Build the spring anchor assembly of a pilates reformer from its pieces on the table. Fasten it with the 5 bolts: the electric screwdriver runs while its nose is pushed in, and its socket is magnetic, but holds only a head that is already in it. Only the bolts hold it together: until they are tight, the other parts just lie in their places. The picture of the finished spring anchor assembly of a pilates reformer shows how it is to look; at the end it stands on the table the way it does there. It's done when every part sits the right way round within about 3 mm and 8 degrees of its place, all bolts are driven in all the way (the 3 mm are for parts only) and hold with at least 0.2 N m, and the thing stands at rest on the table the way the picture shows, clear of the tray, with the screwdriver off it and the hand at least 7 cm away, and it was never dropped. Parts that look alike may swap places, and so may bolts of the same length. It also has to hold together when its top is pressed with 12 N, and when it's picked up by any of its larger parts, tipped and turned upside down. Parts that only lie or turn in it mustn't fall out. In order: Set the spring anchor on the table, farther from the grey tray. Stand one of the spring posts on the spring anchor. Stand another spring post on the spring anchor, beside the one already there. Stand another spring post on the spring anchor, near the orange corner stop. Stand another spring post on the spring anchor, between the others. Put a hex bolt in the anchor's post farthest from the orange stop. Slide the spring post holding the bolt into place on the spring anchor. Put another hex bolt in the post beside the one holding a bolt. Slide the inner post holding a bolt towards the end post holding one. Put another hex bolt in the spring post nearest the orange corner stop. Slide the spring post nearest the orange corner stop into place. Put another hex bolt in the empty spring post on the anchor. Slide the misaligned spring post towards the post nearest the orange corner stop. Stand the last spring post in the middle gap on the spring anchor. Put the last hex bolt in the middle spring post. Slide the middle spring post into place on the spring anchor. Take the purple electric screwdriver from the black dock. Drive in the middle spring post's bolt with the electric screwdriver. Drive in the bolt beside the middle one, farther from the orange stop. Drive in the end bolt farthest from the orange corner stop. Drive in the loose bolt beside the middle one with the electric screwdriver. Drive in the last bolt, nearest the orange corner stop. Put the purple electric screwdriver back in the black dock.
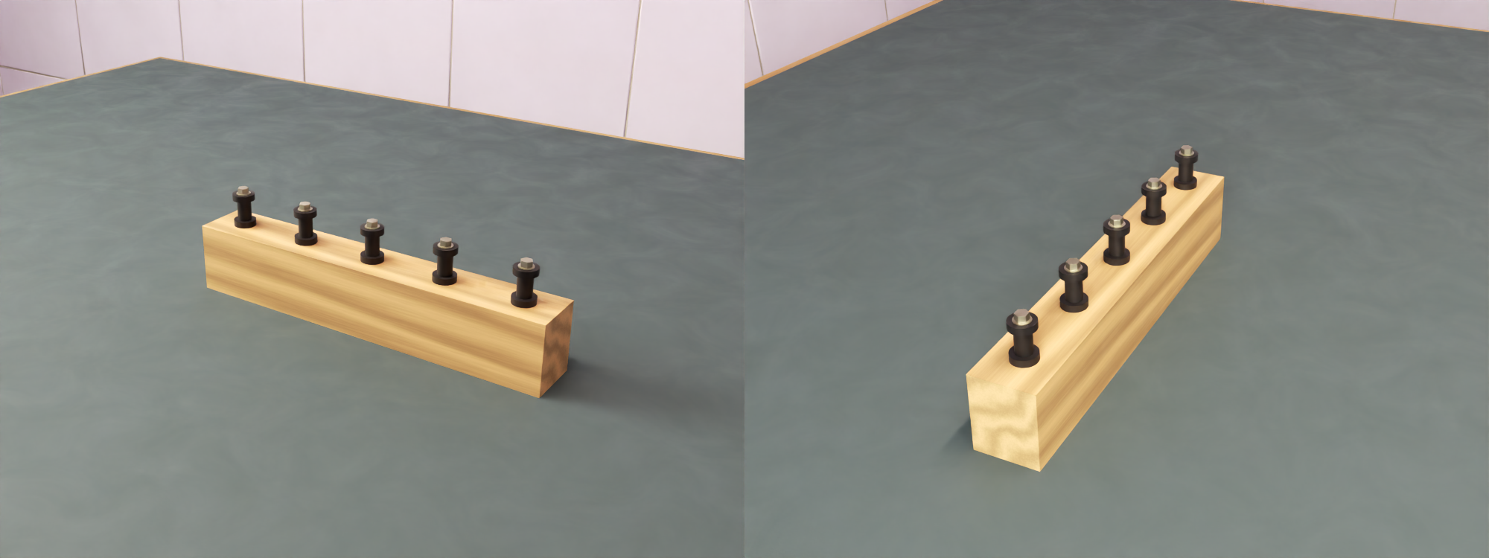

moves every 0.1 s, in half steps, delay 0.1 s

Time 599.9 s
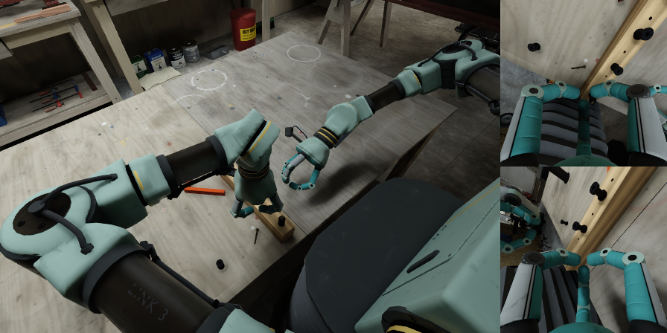C552 R517643345434553447541585533012t500486632i512507633m488507633e620583386 L496632319500600499487501599016t500518633i513493633m487492633e441567276

Lt500498498i496502497m504502497
Lt500496497i493504495m507504495
Lt500495497i493504495m507504495
Li496502498m504503498
Lt500501503i505497504m494497504
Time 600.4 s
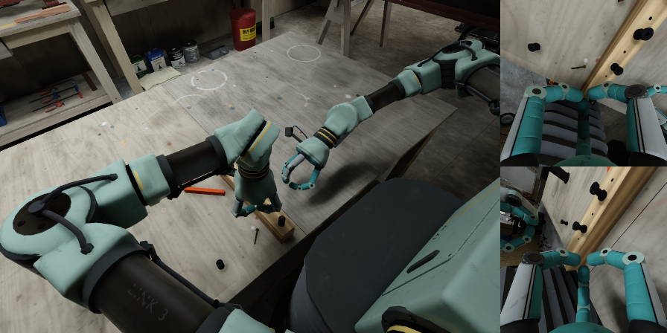C552 R517643345434553447541585533012t500486632i512507633m488507633e620583386 L496632319500600499487501599005t500514630i508496629m493495629e441567276

Lt500502503
hold
hold
hold
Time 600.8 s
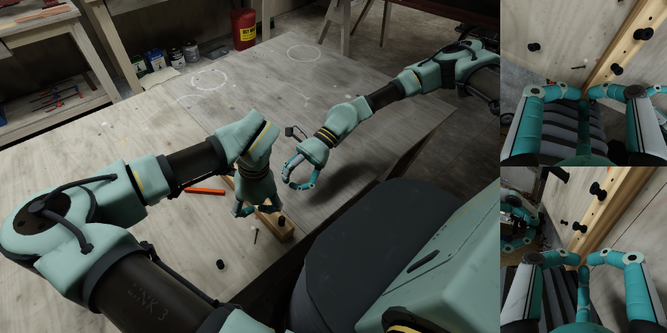C552 R517643345434553447541585533012t500486632i512507633m488507633e620583386 L496632319500600499487501599012t500515632i512493632m488493632e441567276

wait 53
L500500498t500499500m501500500
L500506496
L500516492500496500500
L498532488500494500500
L497548482500490500500
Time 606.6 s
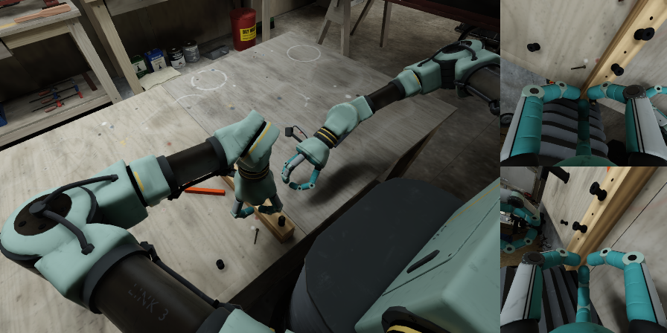C552 R517643345434553447541585533012t500486632i512507633m488507633e620583386 L496633319500600499486501599013t500514632i513493632m487493633e441568276

L497562478502488500500
L497570474502488500500
L497574474502486500500
L497576474500486500500
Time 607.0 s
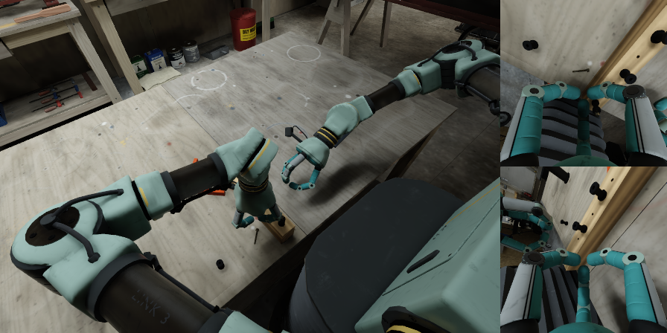C552 R517643345434553447541585533012t500486632i512507633m488507633e620583386 L495642317500600499481501598013t500514632i513493632m488493633e441574274

L501576476502486500500
L501572476502488500500
L499568478502488502500
L497560482502490500500
